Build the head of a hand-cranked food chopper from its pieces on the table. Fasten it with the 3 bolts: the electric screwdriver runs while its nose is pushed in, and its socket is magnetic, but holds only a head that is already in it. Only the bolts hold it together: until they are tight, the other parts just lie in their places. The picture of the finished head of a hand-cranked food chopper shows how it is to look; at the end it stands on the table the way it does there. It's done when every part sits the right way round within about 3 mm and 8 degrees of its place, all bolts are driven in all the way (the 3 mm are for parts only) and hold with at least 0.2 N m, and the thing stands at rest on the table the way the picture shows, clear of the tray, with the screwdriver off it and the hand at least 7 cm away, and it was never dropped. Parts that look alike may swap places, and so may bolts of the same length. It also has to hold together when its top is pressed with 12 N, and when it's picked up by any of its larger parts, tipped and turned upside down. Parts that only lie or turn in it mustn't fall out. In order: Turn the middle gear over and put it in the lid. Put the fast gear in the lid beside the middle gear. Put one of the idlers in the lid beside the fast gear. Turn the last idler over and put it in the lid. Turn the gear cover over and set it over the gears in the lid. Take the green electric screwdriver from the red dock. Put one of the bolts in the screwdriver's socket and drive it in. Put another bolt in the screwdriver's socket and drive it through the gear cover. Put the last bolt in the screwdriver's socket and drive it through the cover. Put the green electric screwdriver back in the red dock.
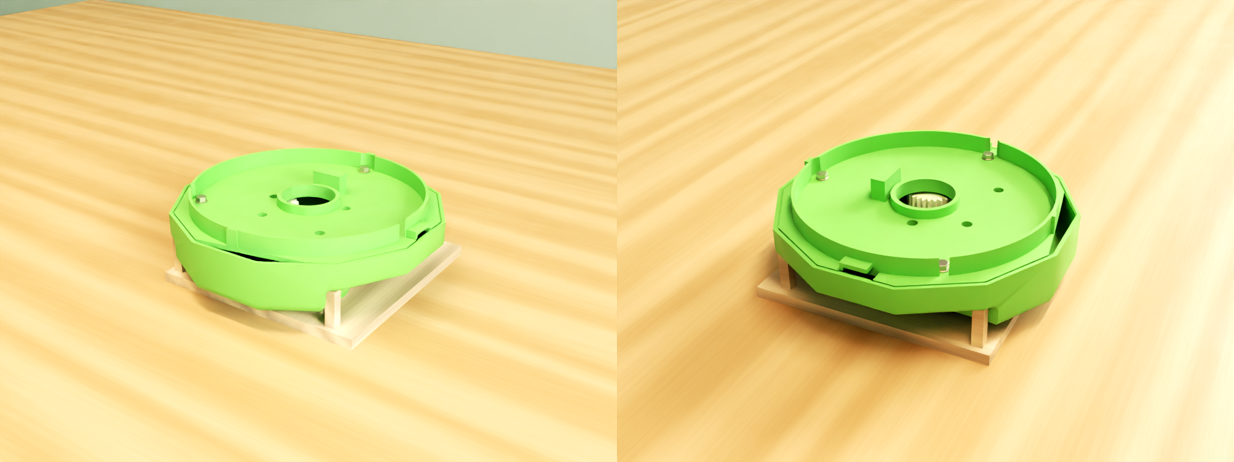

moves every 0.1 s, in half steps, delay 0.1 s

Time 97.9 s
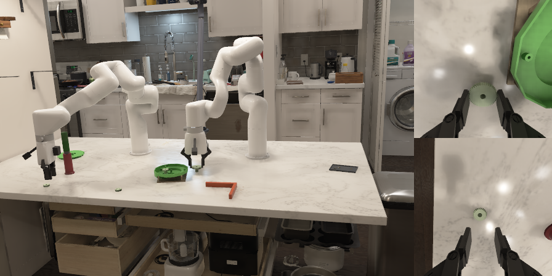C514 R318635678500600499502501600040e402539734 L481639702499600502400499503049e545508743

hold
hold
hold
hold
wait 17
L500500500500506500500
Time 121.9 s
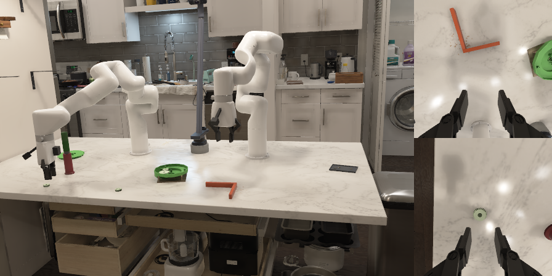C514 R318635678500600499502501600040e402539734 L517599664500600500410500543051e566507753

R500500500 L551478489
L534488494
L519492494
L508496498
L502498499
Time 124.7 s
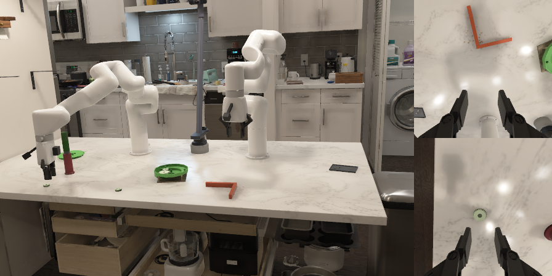C514 R317636678500600499502501600040e401540734 L525596662500600500410500543051e569507756

R480518497500506500497
R479520493500506500500
R480520495500506500493
R482520497500504500500
R487518498500504500500
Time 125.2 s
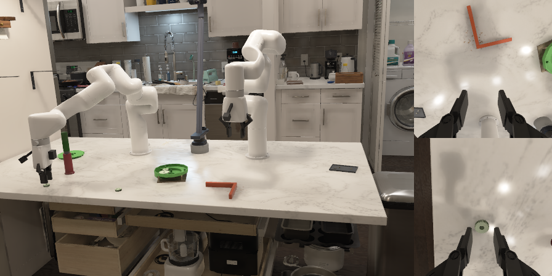C514 R312640678500600500507500600036e397544731 L525596662500600500410500543051e569507756

R493516498
R498510499
R498506499
hold
hold
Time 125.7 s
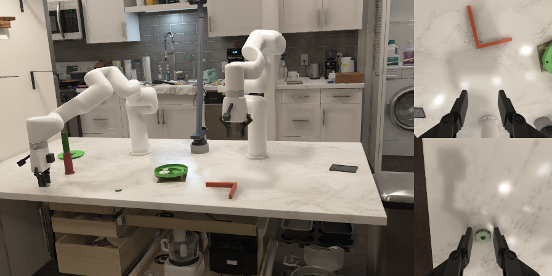C514 R311643677500600500508500600036e396546730 L525596662500600500410500543051e569507756

R500500500
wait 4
R498500501500500500483
hold
hold
hold
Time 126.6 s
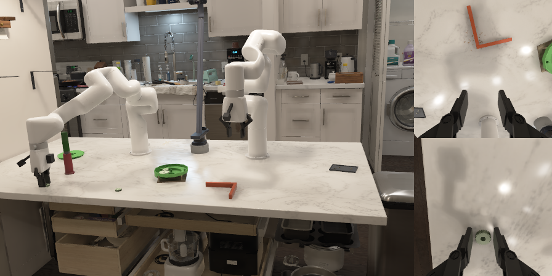C514 R311644677500600500508500600029e396546730 L525596662500600500410500543051e569507756

hold
hold
hold
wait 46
R500498500
R500494500
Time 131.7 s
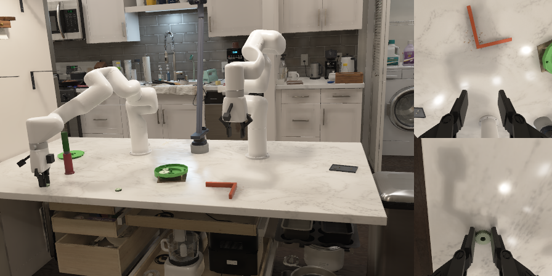C514 R311643677500600500508500600027e396546730 L525596662500600500410500543051e569507756

R500488500
R500480500
R502472499
R512466499500492500500
R527464500500484500500
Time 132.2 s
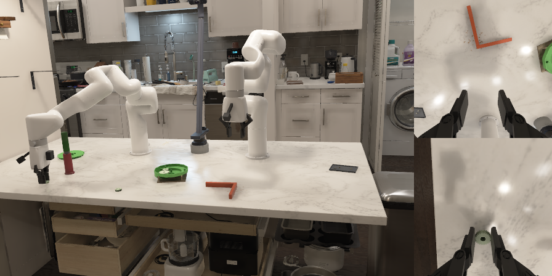C514 R311638677500600500506500600027e397543732 L525596662500600500410500543051e569507756

R544472500500472500500
R557478502500462500500
R574488504502452499500e545466526
R584494501500446500500
R592498502500440500500
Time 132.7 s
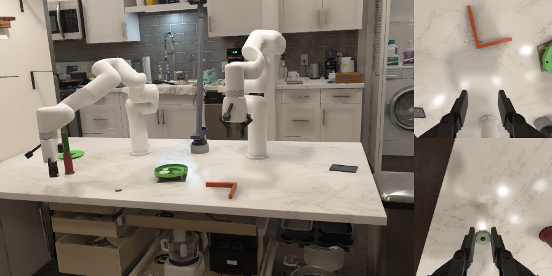C514 R330633677500600499465501594027e406534739 L525596662500600500410500543051e569507756

R592498502501438502500
R598500501502434499500
R596500501502436499500e533470541
R595498504500434500500
R597496503500434500500
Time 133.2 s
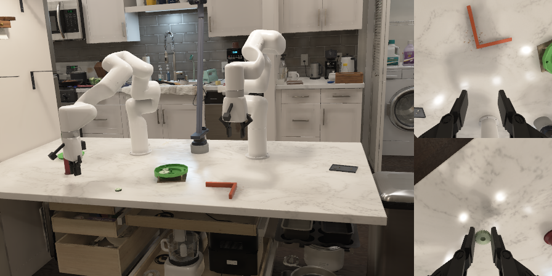C514 R352632678500600499422501563027e415524750 L525596662500600500410500543051e569507756

R592498502502436501500
R598498499500436500500
R601500498500434500500e513480538
R594498502500436500500
R599498503502434499500
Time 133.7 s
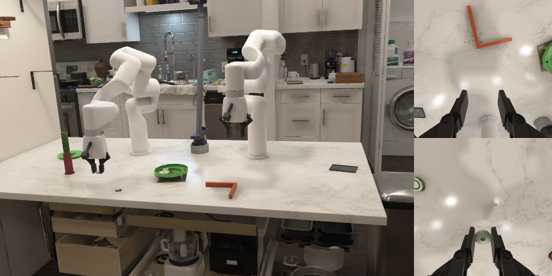C514 R379632678499600499400500504027e418518761 L525596662500600500410500543051e569507756

R597498503502436499500
R603498503500436500500
R602496502500436500500
R597496503500436500500e508494521
R594494502500436500500
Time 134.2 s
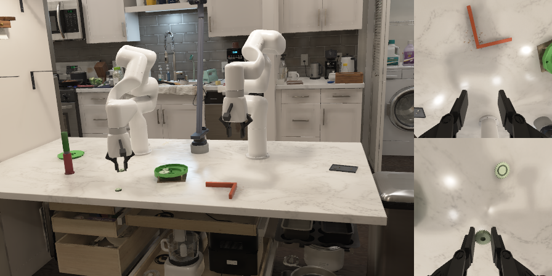C514 R405631679500600499414499448027e418514768 L525596662500600500410500543051e569507756

R593496504500436500500
R595496504502436499500
R595498504502438499500
R590498503500442500500
R592496502500440500500
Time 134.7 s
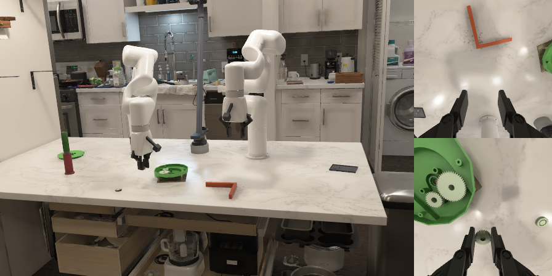C514 R429630680500600499455499411027e420514770 L525596662500600500410500543051e569507756

R594496502500438500500
R596498501500436500500e525510499
R590502503500440500500
R578498502500450500500
R556498500500462500500
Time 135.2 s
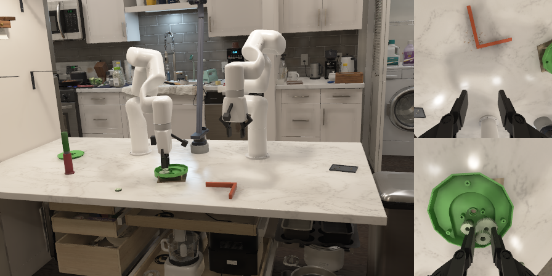C514 R452630681499600499505499400027e426516769 L525596662500600500410500543051e569507756

R537500500500474500500
R523500500500486500500
hold
R502500501500498500500
R500500500
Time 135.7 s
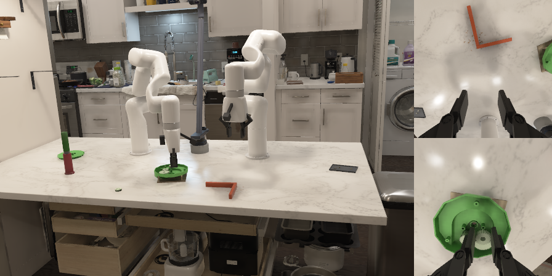C514 R456630681499600499515499401027e427517769 L525596662500600500410500543051e569507756

hold
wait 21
R500504500
R499508498
R500514500500498500500
R502514499
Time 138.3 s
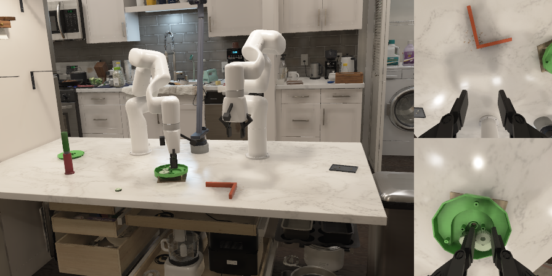C514 R456631681499600499515499401027e428518768 L525596662500600500410500543051e569507756

R502518499499498498500
R500518500
R496516501500498500500
R498512501
R498510501
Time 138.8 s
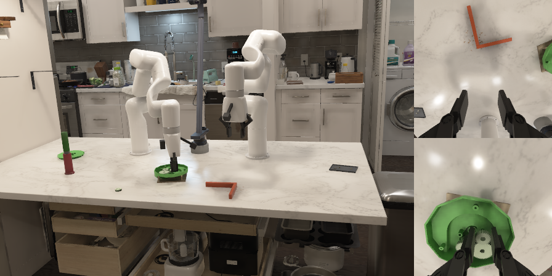C514 R456635681500600499517499401027e429519767 L525596662500600500410500543051e569507756

R498506501
R498502501
hold
hold
R499498498
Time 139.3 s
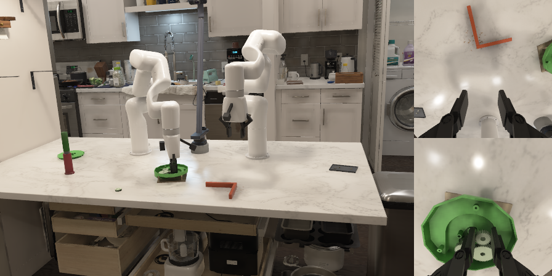C514 R456636681500600499517499401027e429519766 L525596662500600500410500543051e569507756

hold
hold
hold
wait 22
R502500499
R504500501
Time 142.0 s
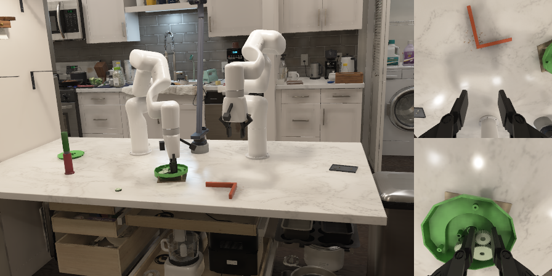C514 R456636680500600499517499401027e429519766 L525596662500600500410500543051e569507756

R504498501500502500500
R504496501500504500500
R504494499499510498500
R504494499500516500500
R502496499500520500500
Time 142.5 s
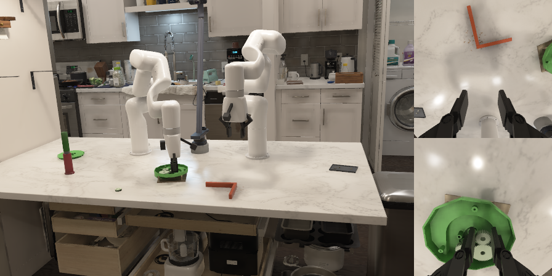C514 R457635680500600499512499401027e429519767 L525596662500600500410500543051e569507756

R502498499500526500500
R498500499500534500500e512504507
R497500497500538500500
R499498496500540500500
R499498496499538502500
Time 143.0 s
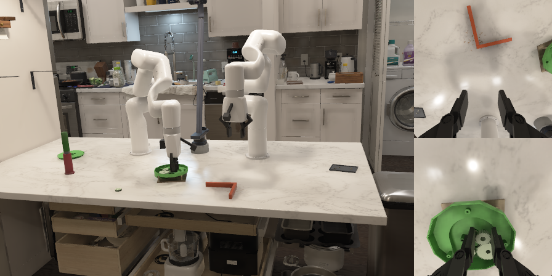C514 R456635680500600499484499401027e431520768 L525596662500600500410500543051e569507756

R501502498501538502500
R501502498500540500500
R497500497500540500500
R499500498500538500500
R499502498500538500500
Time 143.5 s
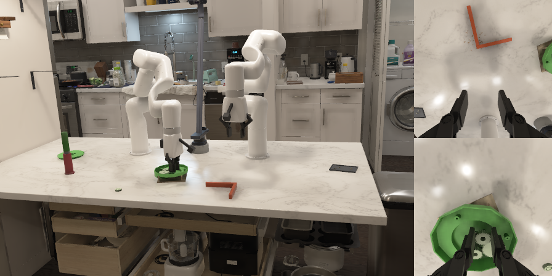C514 R456635679499600499451499413027e433521768 L525596662500600500410500543051e569507756

R497500497498534501500
R495498497498528501500
R498500501500520500500
R496500499500516500500
R495500497500510500500
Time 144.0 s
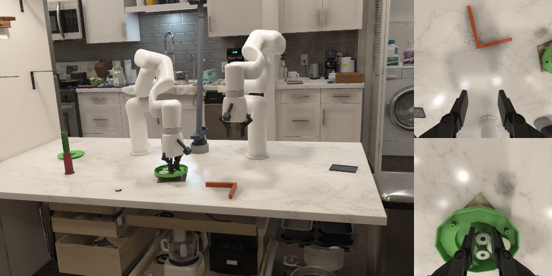C514 R456635679499600499430498428027e434521768 L525596662500600500410500543051e569507756

R495500497
R496500499
Re505502503
R498500501
hold
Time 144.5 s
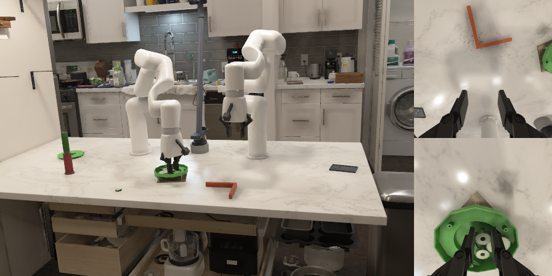C514 R455635679499600499428499430027e435521769 L525596662500600500410500543051e569507756

hold
hold
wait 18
R500500500500502500500
R500502500
R502502499500502500500
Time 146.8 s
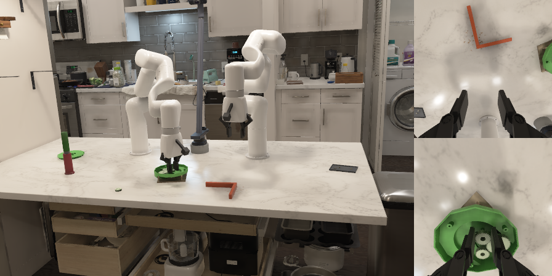C514 R455635679499600499428499431027e435521769 L525596662500600500410500543051e569507756

R502502501500504500500
hold
R500500500500504500500
hold
hold
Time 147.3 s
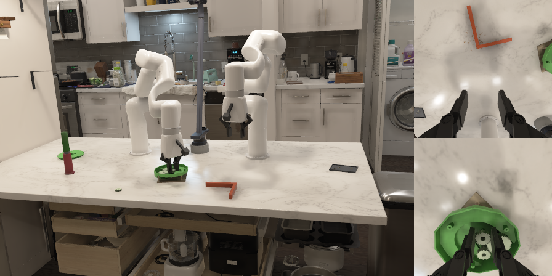C514 R455635679499600499426499433027e435521769 L525596662500600500410500543051e569507756

hold
hold
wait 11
R498500501
hold
hold
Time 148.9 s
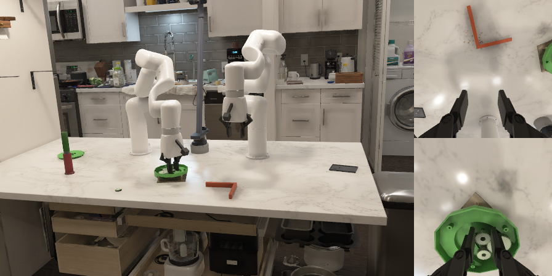C514 R455635679499600499426499433027e435521769 L525596662500600500410500543051e569507756

hold
R500500500
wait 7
R500500500500502500500
R502500499500504500500
R502500499500504500500
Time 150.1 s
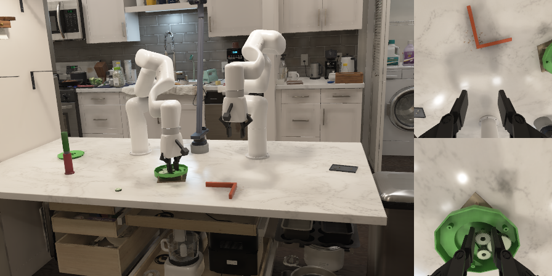C514 R455635679499600499424499434027e435521769 L525596662500600500410500543051e569507756

R502500499500504500500
R500500500500504500500
hold
R498498501
hold
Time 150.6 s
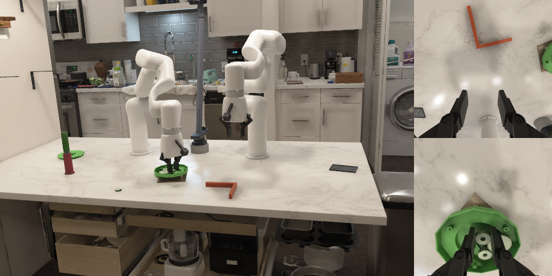C514 R455635679499600499423499436027e435521769 L525596662500600500410500543051e569507756

R498500499
hold
hold
hold
hold
hold
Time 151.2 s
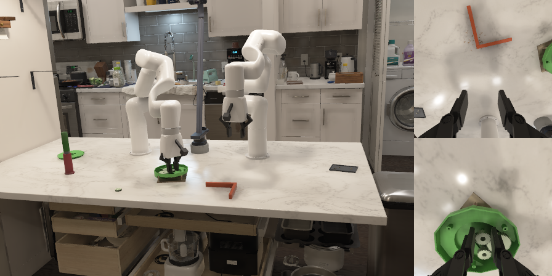C514 R455635678499600499423499436027e435522769 L525596662500600500410500543051e569507756

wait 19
R500496500
R502492501
R502484501500498500500
R502478506
R497468511
